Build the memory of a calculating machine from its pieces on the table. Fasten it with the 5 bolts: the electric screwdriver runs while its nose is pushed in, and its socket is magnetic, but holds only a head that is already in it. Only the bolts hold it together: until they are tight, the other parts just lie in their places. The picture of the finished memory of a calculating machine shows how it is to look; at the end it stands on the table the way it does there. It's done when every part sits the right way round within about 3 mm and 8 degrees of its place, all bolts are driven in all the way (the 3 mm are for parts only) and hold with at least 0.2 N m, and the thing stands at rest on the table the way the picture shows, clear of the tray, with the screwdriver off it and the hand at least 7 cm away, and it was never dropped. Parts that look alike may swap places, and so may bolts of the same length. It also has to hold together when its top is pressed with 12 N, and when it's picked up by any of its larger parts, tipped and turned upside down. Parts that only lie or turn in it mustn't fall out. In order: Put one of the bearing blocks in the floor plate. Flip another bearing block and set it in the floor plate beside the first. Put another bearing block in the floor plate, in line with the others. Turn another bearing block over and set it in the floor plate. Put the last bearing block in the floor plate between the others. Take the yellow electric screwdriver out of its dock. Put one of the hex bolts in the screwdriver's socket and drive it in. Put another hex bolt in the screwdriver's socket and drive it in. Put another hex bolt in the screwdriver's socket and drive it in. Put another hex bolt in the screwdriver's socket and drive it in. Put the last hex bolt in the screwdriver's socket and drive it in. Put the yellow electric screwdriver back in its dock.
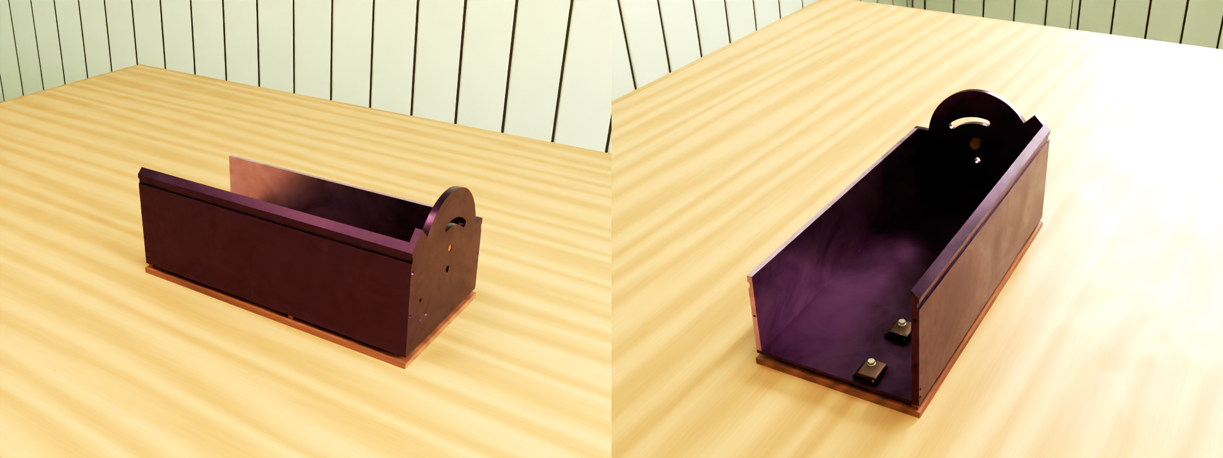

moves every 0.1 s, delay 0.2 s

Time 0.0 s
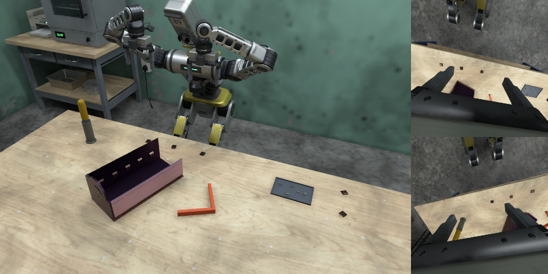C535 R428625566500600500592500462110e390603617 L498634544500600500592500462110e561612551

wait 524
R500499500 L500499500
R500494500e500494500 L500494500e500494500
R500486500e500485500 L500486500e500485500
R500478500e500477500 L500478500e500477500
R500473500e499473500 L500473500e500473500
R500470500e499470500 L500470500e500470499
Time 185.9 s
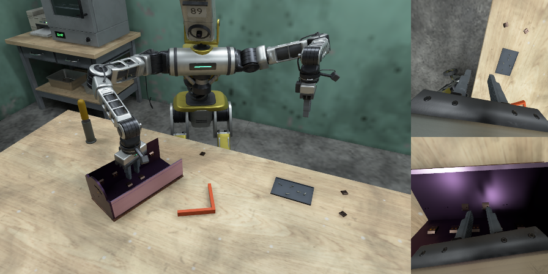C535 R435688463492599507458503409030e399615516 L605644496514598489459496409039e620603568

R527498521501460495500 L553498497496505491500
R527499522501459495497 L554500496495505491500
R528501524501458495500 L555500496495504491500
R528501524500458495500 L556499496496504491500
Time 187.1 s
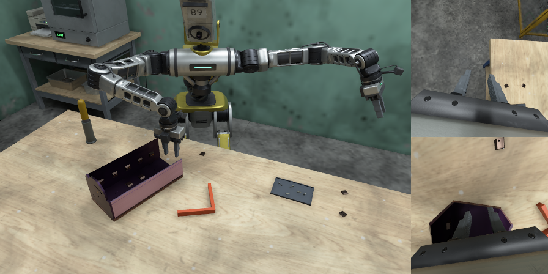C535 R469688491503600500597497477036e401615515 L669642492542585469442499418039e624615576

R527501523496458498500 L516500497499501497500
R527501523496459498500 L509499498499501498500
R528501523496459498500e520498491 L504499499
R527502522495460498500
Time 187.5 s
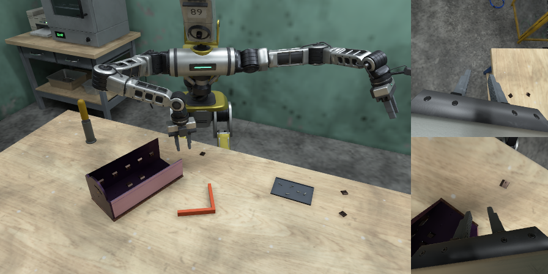C535 R481688501507600497592494538035e407616511 L677642491546582466440500420039e624614575

R524505520495463499500
R520508518495467499500
R517510514496474499500
R513512511497481499500
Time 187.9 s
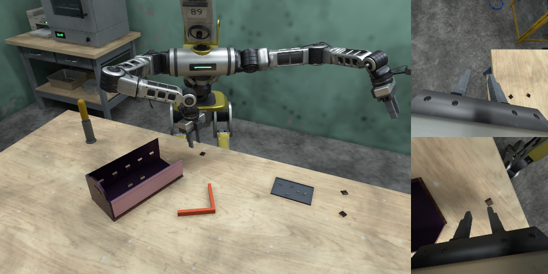C535 R491690510511599495559497581035e416616508 L677642491546582466440500420039e624615575

R508513507498488500500
R504512504499493500500
R502510502
R501506500
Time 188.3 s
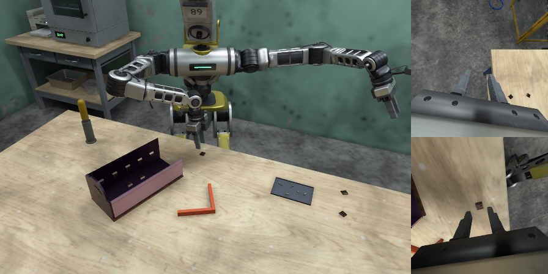C535 R495696513513599494540500592035e420619506 L677642491546582466440500420039e624615575

R500503500
hold
hold
hold
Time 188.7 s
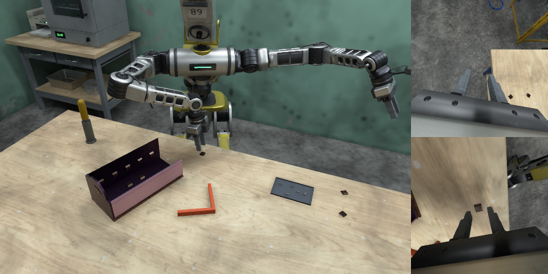C535 R495697513513599494540500591035e421620506 L677642491546582466440500420039e624615575

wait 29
R500502499
R499505498
R500509498
R501513498
R501514498
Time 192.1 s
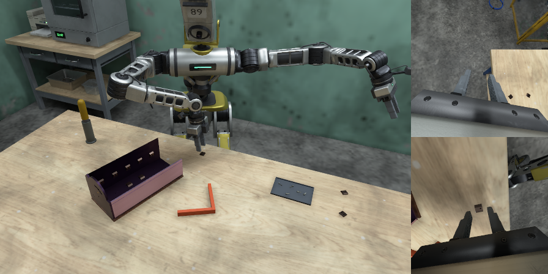C535 R495698513513599494540500591035e421621505 L677642491546582466440500420039e624615575

R500513498
R500509500
R500505500
hold
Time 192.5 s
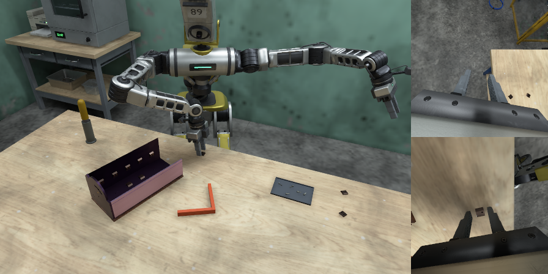C535 R495704512513599495540500591035e422625505 L677642491546582466440500420039e624615575

hold
R500500500500500500485
hold
hold
